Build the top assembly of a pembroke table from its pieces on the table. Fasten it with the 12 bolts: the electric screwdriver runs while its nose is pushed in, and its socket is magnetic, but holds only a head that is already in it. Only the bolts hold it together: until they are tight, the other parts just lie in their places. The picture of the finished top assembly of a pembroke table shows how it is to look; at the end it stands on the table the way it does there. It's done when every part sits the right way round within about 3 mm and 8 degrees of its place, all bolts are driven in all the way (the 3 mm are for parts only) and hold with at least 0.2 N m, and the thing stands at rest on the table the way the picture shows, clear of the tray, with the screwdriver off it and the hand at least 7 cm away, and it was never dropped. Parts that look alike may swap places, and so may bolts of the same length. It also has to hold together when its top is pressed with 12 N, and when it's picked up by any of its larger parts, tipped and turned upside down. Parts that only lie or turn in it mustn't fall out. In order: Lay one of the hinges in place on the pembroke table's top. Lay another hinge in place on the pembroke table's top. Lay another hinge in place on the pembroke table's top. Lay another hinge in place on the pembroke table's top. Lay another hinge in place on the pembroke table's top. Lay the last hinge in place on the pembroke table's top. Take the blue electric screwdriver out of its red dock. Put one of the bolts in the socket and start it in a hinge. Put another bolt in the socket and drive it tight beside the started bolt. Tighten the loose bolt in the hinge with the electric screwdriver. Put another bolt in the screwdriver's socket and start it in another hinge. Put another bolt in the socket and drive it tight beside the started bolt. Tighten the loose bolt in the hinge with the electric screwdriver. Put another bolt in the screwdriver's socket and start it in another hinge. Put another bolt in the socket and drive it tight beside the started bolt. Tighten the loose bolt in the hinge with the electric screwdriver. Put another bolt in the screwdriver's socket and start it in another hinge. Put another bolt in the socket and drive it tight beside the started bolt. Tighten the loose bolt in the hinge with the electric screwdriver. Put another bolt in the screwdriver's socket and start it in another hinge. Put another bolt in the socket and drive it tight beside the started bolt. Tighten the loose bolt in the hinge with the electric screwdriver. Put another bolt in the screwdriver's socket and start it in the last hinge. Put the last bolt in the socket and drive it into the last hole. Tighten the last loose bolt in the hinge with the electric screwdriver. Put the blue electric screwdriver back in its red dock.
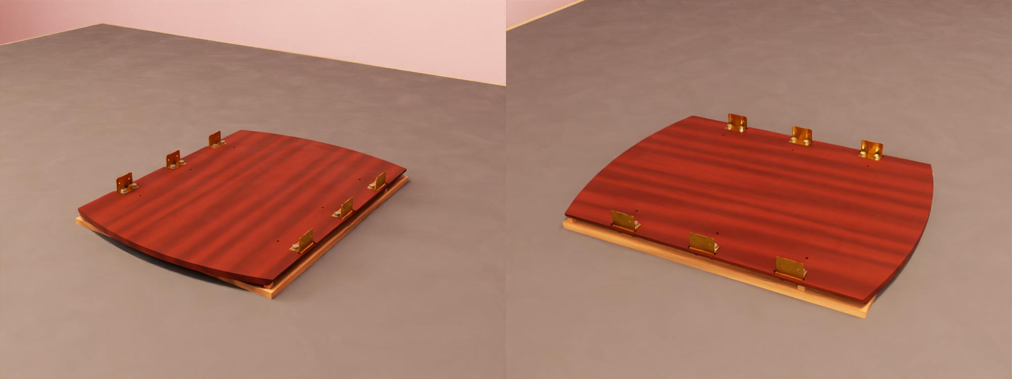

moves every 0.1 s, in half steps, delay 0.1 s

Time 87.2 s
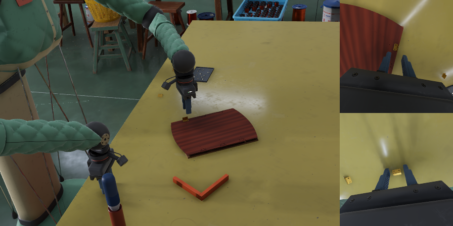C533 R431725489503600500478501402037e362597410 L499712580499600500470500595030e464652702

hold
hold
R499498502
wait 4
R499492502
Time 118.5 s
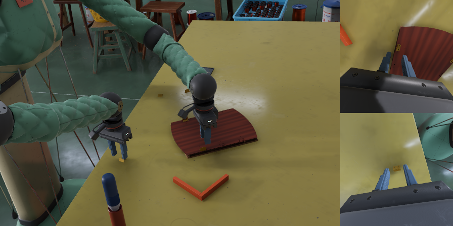C533 R435719523499600498413500550038e390607422 L514712528499600500470500596030e470657648

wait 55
R499500502
R499504502
R498512501500502500500
R498520501
R499522502
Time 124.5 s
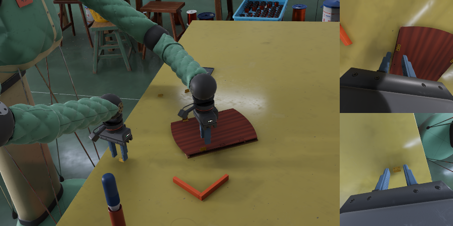C533 R435721523499600498414500551038e390608423 L514712528499600500470500596030e470657648

R499516502
R499508502
hold
hold
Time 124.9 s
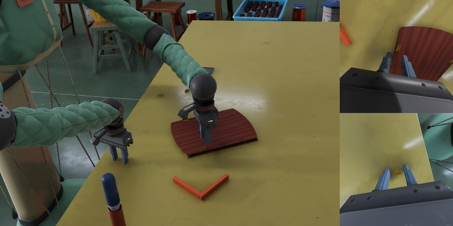C533 R435725523499600498414500551038e390610424 L514712528499600500470500596030e470657648

R499498502500502500462
hold
hold
hold
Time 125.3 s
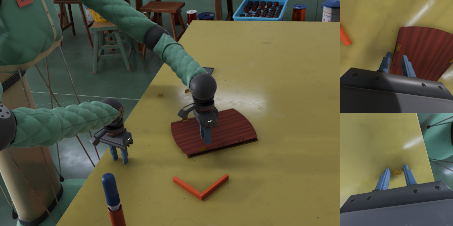C533 R435725523499600498414500552025e390610424 L514712528499600500470500596030e470657648

R499496502
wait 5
R499496502
R499488502
R498476501
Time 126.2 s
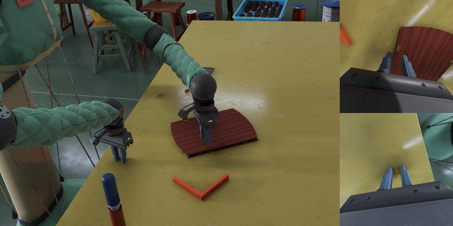C533 R435725523499600498414500552022e390610424 L514712528499600500470500596030e470657648

R498472501
R498474501
R499484502
R499492502
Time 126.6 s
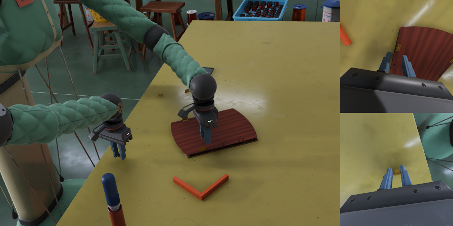C533 R435720523499600498414500552022e389608422 L514712528499600500470500596030e470657648

hold
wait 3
L499496502500500500493
R501492504 L498490507494502502500
R505486505501498498500e506488500 L495482514487506504486
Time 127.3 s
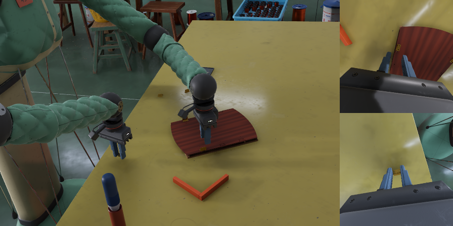C533 R435719523499600498414500552022e389608422 L514712528499600499471500596030e470657648

R519474509509496495500 L493472527476512504500
R535462515517496495500 L489458536464518506497
R554454522525494493500 L486448547452524507500
R572448528532492489500 L486438554442528508500
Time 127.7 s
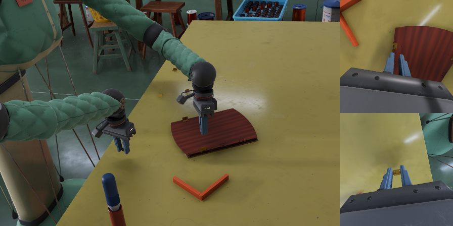C533 R441714525502600507413498549022e388604421 L512705534494598480480519596013e468659660

R583448531537492485500e498480492 L485438558437528505500e460526617
R590448533541492484500 L486440560435528504500
R595450534541490484500 L485446558435526499500
R596454531543490482500 L485452558435524497500
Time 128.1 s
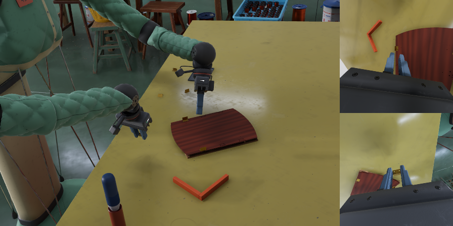C533 R459703532510594534410494543022e387600419 L509692545483579442498559581013e460664685

R598460533545492481500 L484462548441520496500
R596466531544492479500 L486474533449514497500
R598472533544492478500 L485488514464510498500
R600478530544492478500 L487500497477506498500
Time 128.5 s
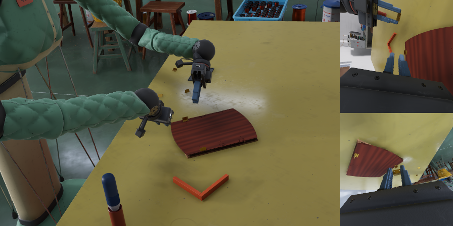C533 R480696538518577562406495534022e388604421 L506686554476552418508585552013e446671700

R593484528540494481500 L490502488487502499500
R580490526536496482500 L492506488
R560494523529498486500 L494502493
R540498516520498490500 L495500497
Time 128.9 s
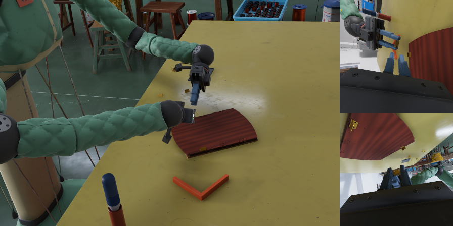C533 R499693544523554581404499529022e389621428 L505687552475546415510589545013e441675699

R519498509510500493500
hold
hold
R499496502
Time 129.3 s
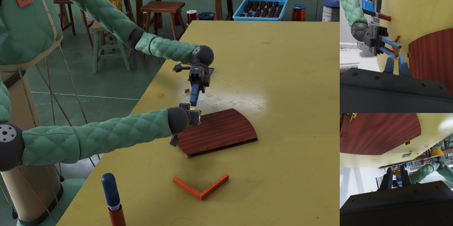C533 R503693545525547584404501528022e388630432 L504687552475546415510589545013e441675699

hold
hold
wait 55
L498498499
L496500495501502498500
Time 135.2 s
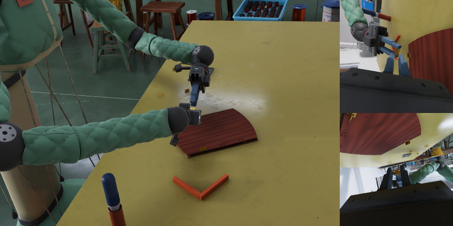C533 R503693545525547584404501528022e388630432 L504687552475546415510589545013e441675699

L494504487503502497500
L492506479506500498500
L490508480
L491504484502500499500
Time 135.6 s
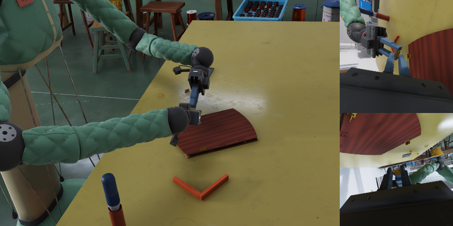C533 R503693545525547584404500528022e388630432 L503688548475548416511587547013e442675696

L494502493502500499500
L498500499
hold
hold
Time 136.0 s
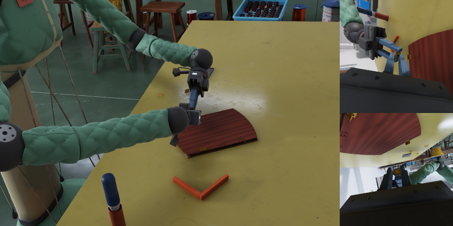C533 R503693545525547584404501528022e388630432 L503690546475549417511587548013e443675695

L499496502500500500487
hold
hold
hold
hold
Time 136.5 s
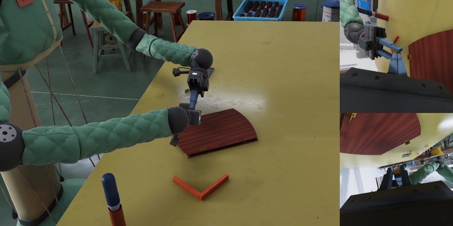C533 R503693545525547585404500528022e388630432 L503689546475549417511587548000e443675695

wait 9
L499498502500500500500
hold
hold
hold
hold
hold
R499498502498500501516
hold
hold
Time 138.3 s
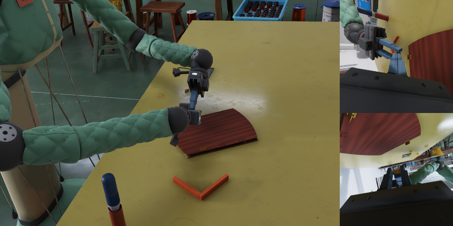C533 R503694545525548584404500528022e389630432 L503689546475549417512587548000e443675695

hold
hold
hold
R498496501
R496492495
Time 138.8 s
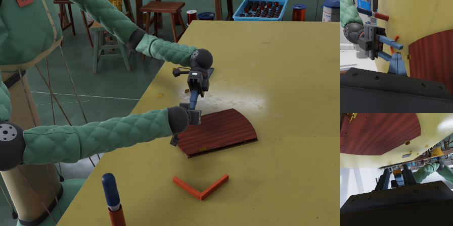C533 R503694545525548584404500528038e389630432 L503690546475549417511587548000e443675695

R494488487 L499496502
R488482472496498499500 L502494506502500499500
R480478458487498499500e496458478 L506494507506498500500
R473472441475496501500 L514496505515494502500
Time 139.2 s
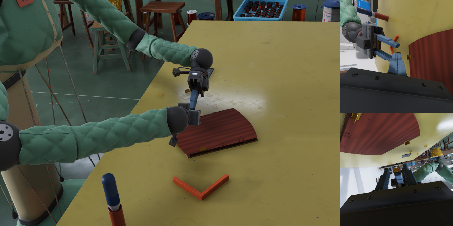C533 R502692542524549584404501528038e387628430 L503689546475550417511587549000e443675695

R465468427463492500500 L525500499526492503500
R456468410451490501500 L539510491540488503500
R452474403443488503500 L547520481551482505500
R450480395438484507500 L551528475559478502500
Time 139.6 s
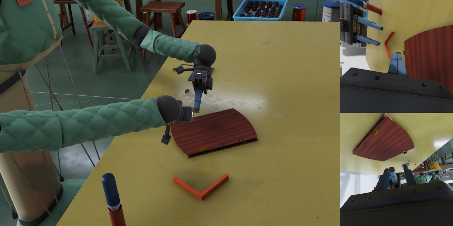C533 R495686526521568570403507523038e384609421 L508691546478564426506576564000e451669692

R447488392436482509500 L553534473563476501500
R447496392436482509500e505434488 L555540474562474499500
R447502390436482509500 L555546472561470496500
R453504405443482512500 L551550475556472493500
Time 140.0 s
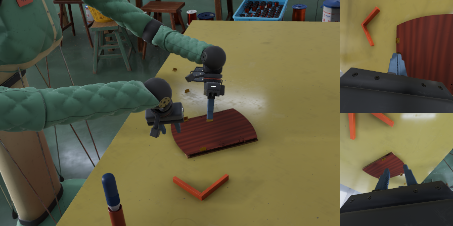C533 R485684503511593535401509507038e381591415 L520699540487590458491541591000e467659674

R460506422453486511500 L546548477550474492500
R469506442463490510500e518482505 L536546482542478493500
R480506464477492506500 L524538489529486492500
R490500486 L513528496517492493500
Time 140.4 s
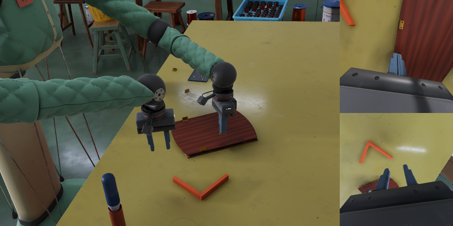C533 R477685485503600503400503495038e380584414 L530710535496600492474507596000e474652653

R494500500494498502500 L502518501508496498500
L498504501
L499500502
hold
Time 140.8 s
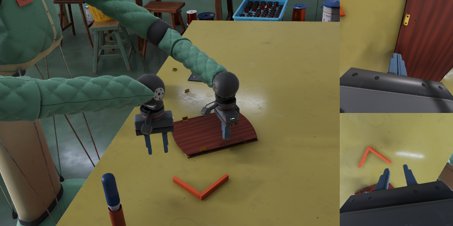C533 R476686483501600498400501493038e381583414 L532715534498600500470500595000e474651647

hold
L498496501
hold
hold
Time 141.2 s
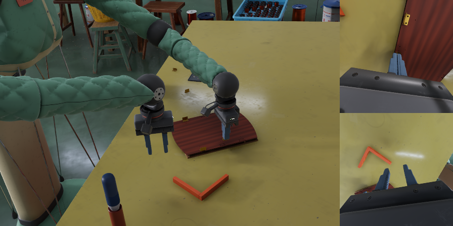C533 R476686483501600498400501493038e381583414 L532715534498600500470500596000e474651647

R499496502
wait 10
L496500501
L494502500
L492504500
L492506500
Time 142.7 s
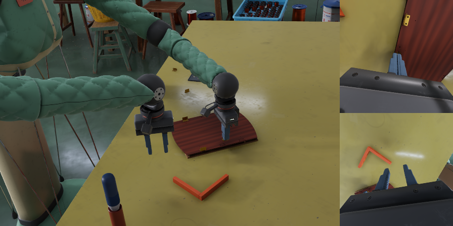C533 R476686483501600498400501493038e381583414 L532716534498600500470500596000e474651647

L492506500
L492506500
L492506500
L492506502
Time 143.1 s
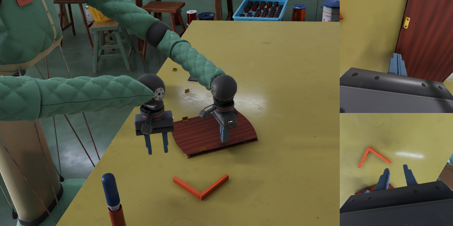C533 R476686483501600498400501493038e381583414 L531718533498600500470500596000e473652646

L497506503
L499504502
L498502501
L498502501
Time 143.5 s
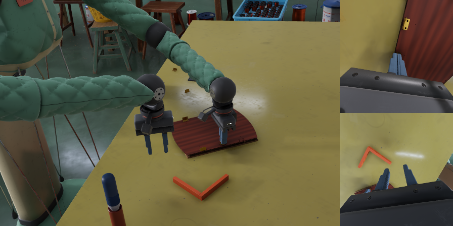C533 R476686483501600498400501493038e381583414 L530720533498600500470500596000e472653646

L499502502
hold
L499500502
hold
L499496502
hold
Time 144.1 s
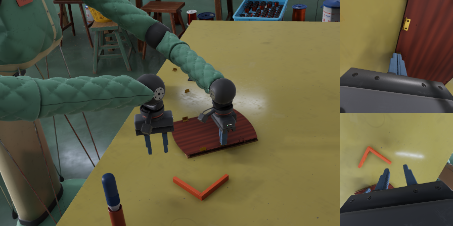C533 R476686483501600498400501493038e381583414 L530720533499600500470500596000e472653646

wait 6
L499498502
L497500503
L493500504
L492502502
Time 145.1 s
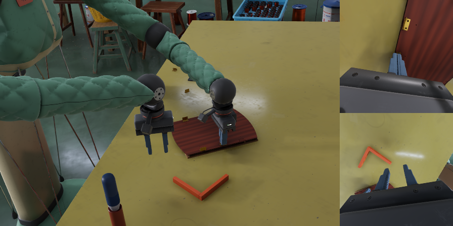C533 R476686483501600498400501493038e381583414 L530720533499600500470500596000e472653646

L494502500
L498500499
hold
L500500500
